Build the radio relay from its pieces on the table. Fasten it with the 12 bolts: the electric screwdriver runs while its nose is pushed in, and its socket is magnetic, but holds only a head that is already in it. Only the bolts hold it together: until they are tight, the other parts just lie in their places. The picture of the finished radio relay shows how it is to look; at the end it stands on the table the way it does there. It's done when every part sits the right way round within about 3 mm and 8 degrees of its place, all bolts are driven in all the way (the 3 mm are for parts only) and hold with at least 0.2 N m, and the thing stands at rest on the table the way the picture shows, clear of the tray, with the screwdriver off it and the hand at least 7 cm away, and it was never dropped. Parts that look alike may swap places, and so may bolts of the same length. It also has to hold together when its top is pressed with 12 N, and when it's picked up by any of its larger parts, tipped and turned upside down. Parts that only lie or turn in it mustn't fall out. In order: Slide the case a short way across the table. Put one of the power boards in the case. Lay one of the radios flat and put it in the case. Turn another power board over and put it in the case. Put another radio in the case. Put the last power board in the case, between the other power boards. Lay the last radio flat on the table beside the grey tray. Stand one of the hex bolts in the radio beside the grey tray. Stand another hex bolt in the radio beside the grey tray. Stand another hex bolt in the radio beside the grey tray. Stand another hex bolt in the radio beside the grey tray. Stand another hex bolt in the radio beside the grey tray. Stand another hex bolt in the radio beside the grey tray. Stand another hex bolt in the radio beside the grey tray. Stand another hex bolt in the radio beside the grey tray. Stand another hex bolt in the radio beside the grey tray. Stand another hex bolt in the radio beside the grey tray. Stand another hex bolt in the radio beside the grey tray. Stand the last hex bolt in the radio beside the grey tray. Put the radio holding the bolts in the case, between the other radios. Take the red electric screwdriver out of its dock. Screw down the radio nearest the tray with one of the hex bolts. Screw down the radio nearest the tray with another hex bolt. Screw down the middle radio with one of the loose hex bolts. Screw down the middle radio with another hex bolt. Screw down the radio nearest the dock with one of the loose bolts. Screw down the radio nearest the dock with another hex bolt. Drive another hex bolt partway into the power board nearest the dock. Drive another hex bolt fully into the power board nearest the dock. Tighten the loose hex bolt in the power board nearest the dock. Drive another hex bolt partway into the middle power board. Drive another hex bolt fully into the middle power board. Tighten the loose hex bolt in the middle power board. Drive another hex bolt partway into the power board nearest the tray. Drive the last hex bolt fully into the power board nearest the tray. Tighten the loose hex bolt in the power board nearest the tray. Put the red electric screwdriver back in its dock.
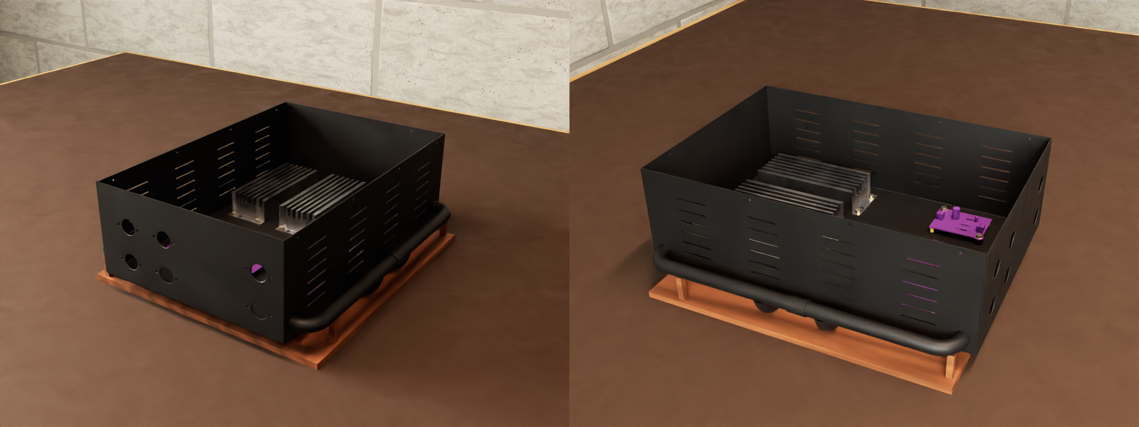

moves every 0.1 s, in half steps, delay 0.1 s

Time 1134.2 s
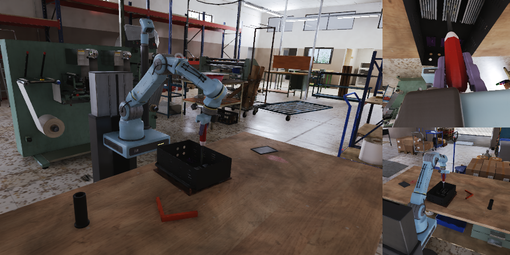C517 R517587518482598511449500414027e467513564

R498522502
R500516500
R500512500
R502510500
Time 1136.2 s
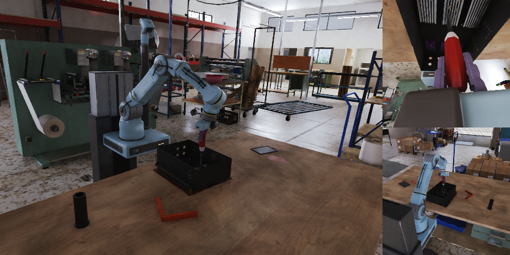C517 R517593518482598510449500414027e468514563

R500482500
R500474502
R497474504
R496484507
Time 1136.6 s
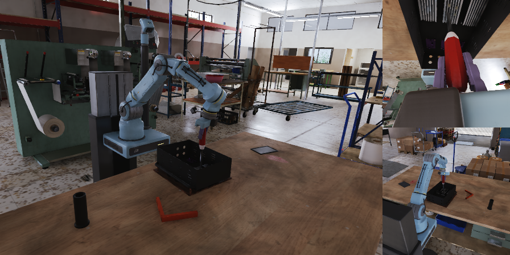C517 R516590519482598511449500414027e467513564

R493494515
R487500526
R482500531
R485500525
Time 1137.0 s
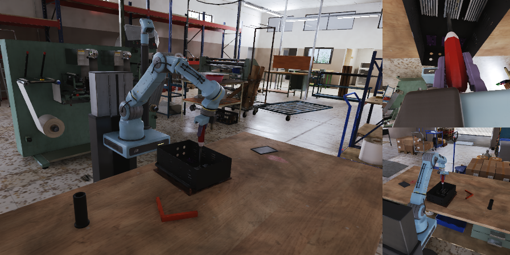C517 R515588522482598511449500414027e465510566

R491500515
hold
R500498502
hold
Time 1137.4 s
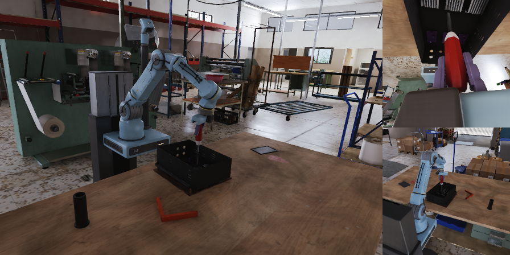C517 R512589526482598511449500414027e463507568

hold
hold
hold
hold
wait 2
